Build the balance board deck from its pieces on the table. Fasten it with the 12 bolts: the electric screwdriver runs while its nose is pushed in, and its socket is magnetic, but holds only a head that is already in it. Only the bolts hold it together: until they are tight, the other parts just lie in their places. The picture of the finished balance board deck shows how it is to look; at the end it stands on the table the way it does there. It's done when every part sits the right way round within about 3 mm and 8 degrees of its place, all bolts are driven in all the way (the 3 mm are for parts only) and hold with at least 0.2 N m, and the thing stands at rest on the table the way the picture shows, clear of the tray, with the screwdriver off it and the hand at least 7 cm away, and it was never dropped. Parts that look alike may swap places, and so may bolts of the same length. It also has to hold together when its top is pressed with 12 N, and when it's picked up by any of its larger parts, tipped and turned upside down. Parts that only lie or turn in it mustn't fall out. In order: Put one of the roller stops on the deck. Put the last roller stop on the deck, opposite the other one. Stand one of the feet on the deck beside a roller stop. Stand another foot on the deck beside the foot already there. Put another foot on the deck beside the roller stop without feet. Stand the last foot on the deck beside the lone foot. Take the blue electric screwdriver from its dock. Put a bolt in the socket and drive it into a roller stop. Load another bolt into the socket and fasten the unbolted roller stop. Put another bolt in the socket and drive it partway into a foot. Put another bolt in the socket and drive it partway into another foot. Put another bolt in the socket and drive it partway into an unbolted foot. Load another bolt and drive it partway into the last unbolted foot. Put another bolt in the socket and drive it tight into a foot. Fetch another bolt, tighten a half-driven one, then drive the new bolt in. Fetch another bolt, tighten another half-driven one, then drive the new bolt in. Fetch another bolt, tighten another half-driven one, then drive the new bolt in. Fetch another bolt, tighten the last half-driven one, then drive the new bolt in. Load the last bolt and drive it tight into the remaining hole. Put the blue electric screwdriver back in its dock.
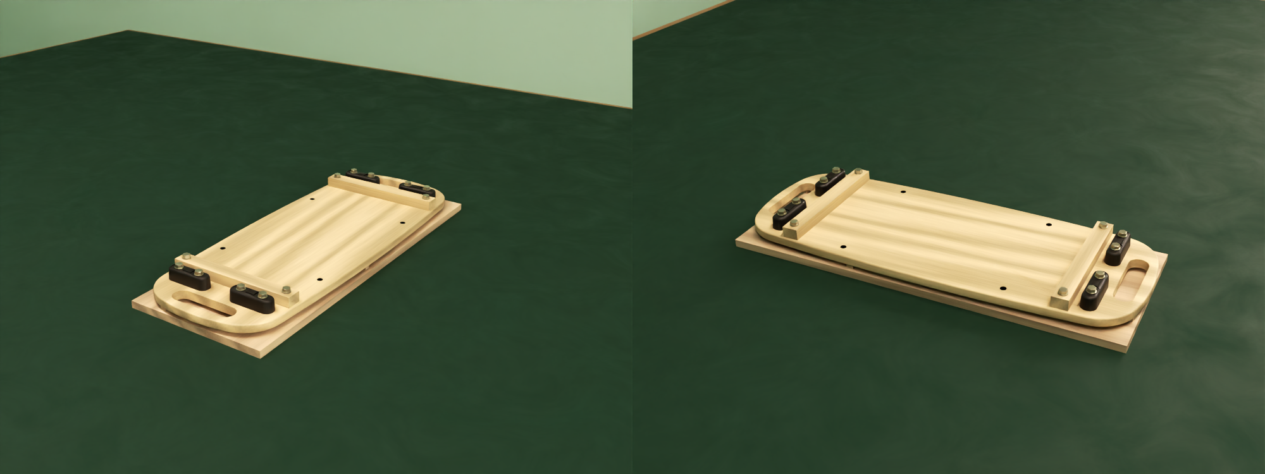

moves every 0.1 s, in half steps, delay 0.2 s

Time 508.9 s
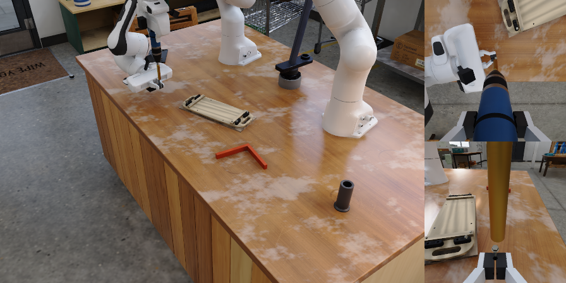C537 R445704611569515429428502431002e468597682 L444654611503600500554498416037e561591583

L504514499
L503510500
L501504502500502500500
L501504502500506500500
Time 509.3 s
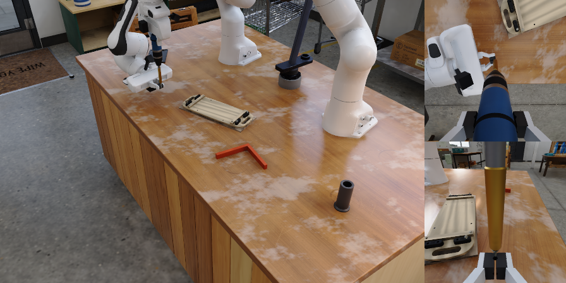C537 R445704611569515429428502431002e468597682 L445657610503600500554498416037e561590583

L500502500500522500500
R500498500 L499502498500542500500
L500502500500558500500
L500500503500566500500
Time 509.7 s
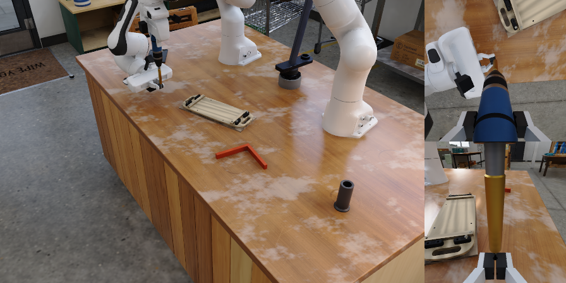C537 R445704611568515429428502431002e468597682 L445658611503600500544498410037e561590583

L498498501500570500500
L498498501500570500500
L500498500500570500500
L500498500500570500500
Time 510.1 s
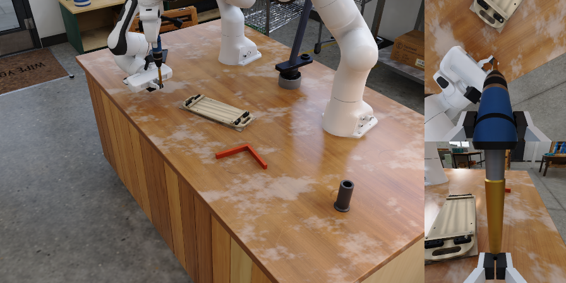C537 R445703611568515429428502431002e468597682 L445658611503600498494498400037e560591581

L500498500500558500500
L500498500500542500500
L500498500500524500500
hold
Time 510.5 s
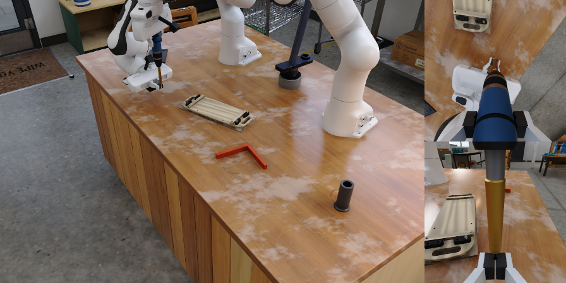C537 R445703611568515429428502431001e468597682 L444658611503600497449498414037e559592580

hold
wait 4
L500498500500502500500
hold
hold
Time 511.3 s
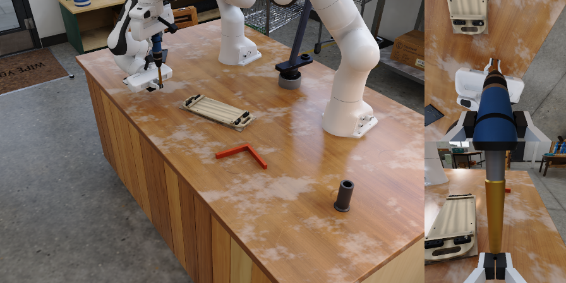C537 R445703611569515429428502431001e468597682 L444658611502600497443499418037e559592580

hold
hold
hold
hold
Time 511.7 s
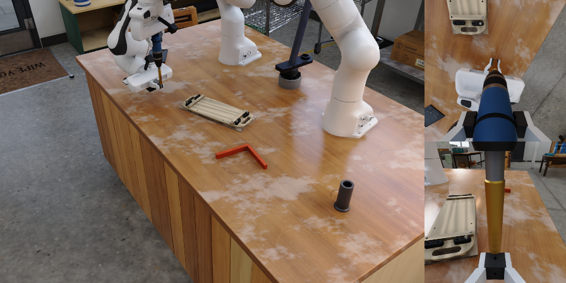C537 R445703611569515429428502431000e468597682 L444658611503600497442499418037e559592579

hold
hold
hold
hold
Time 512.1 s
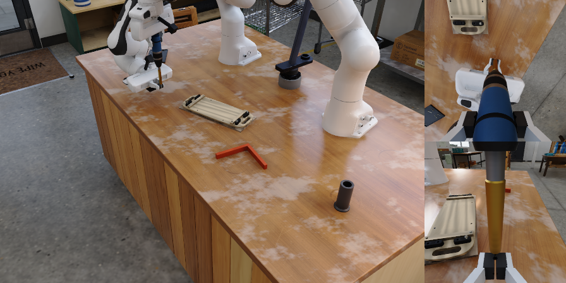C537 R445703611569515429428502431002e468597682 L444658611502600497443499418037e559592579

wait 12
R500500500500502500514
R500500500500502500512
hold
hold
hold
hold
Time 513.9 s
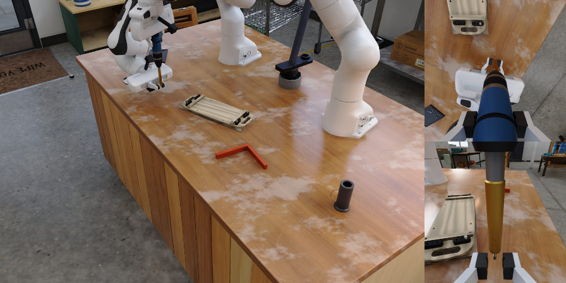C537 R445703611568515428427502432014e468597682 L444658611502600497443499418037e559592579

R498500501
R495500506 L500492500
R488502514 L501488502
R478504528503496505500 L509486506501498502500
R471504542510492510496 L518486512
R464504557518488519500 L535490522500496500500
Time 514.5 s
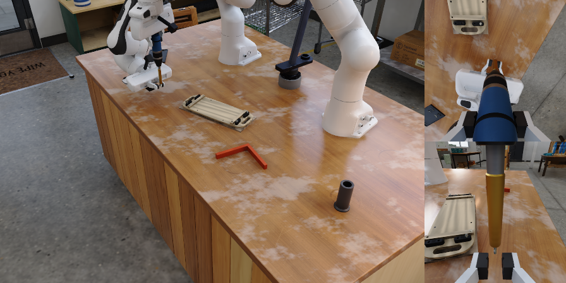C537 R444704612568515428427502432014e468597682 L445657611502600497443499418037e559592579

R459508571528482529500 L551500530499494498500
R456510583533474540507 L568512537500492500500
R453512590536468548500 L581522538500492500500
R456512590534462552500 L589526532500492500500
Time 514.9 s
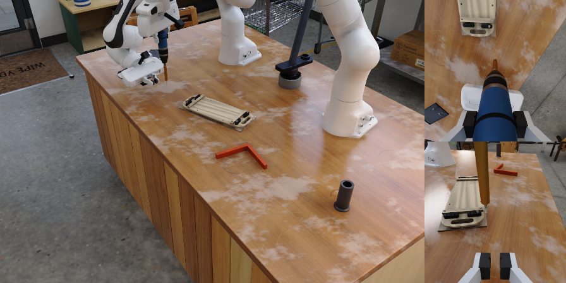C537 R436705624571533437433501426009e469594685 L452656616502600497445499416037e564586580

R459512588530456550500 L591528524499492498500
R465510586524450547500e536476492 L581528511500492500500
R471508584518444546500 L571530503500492500500
R475506582511440544500 L550530499
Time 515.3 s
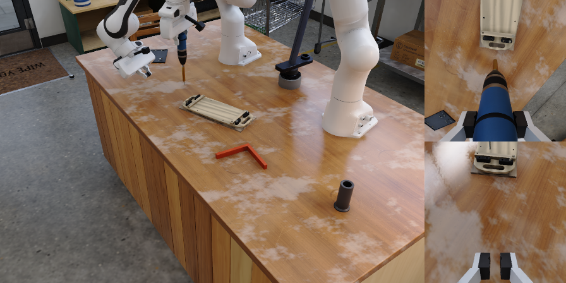C537 R427707643565569468455500411010e475588685 L470662623502600497451498413037e577576580

R476510581507438541500 L530530501499498498500
R480510576502436538500 L513526501
R485506569499434533500 L504520502
R490506566497432527500 L500510500
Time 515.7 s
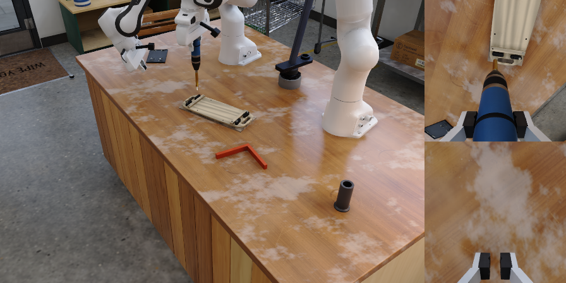C537 R421709661546589498496500400010e482582686 L481669623501600497454498411037e583572580

R494506561495430521500 L500504500
R496506557493428517500
R498506553492428516500
R500504552491428511500
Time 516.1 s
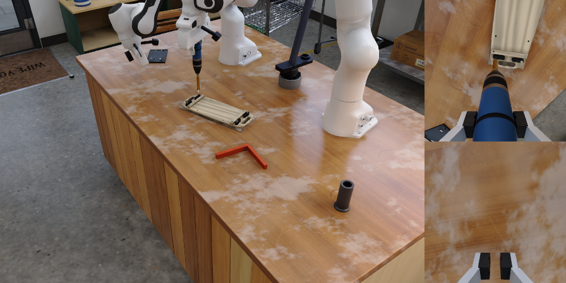C537 R419711675525596513545500411010e486578691 L482672624502600497454498411037e582573580

R500504549490430510500
R500504552489430508500
R501504550489430505500
R503502549490430503500
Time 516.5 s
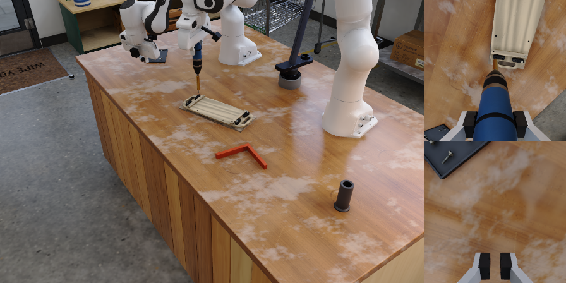C537 R419711687508599514585500447010e488574697 L482672624502600497454498411037e582573580

R504502544490430503500
R504504544491430501500
R506504543494430499500
R507504541496430498500
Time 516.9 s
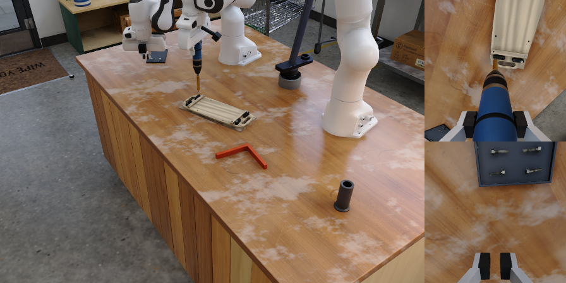C537 R419712698499600508600501499010e488572705 L482672624502600497454498411037e582573580

R509504540496428498500
R509502540496428498500
R509500540495430496500
R507502541497430495500
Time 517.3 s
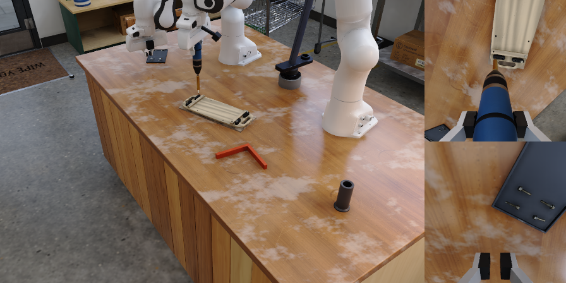C537 R420713707497600503586501551010e487571712 L482672624502600497454498411037e582573580

R507504541498430497500
R508506539499430496500
R508506536499434496500
R508512531499446496500e489506513
